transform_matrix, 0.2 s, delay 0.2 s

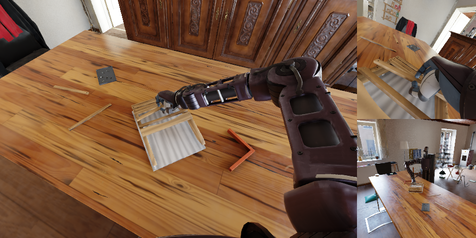R 564 43 83, 4 39 -92, 84 48 24, 3, tips 15 27 90, 15 48 92, 5 37 53, -8 36 47, -18 36 43. Base. Head -4 53. Camera 125 -6 584, 60 -4 -80, -7 -100 0
matrix: -0.540 0.840 0.045 0.564 0.785 0.484 0.386 0.043 0.302 0.244 -0.922 0.083; gripper: 0.003; thumb: 0.015 0.027 0.090; index: 0.015 0.048 0.092; middle: 0.005 0.037 0.053; ring: -0.008 0.036 0.047; little: -0.018 0.036 0.043
base: 0.000 0.000 0.000
head: -0.070 0.926

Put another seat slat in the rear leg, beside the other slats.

matrix: -0.551 0.835 0.000 0.566 0.739 0.488 0.464 0.040 0.388 0.255 -0.886 0.066; gripper: 0.000; thumb: 0.015 0.033 0.088; index: 0.017 0.042 0.088; ring: -0.009 0.036 0.047; little: -0.018 0.035 0.043
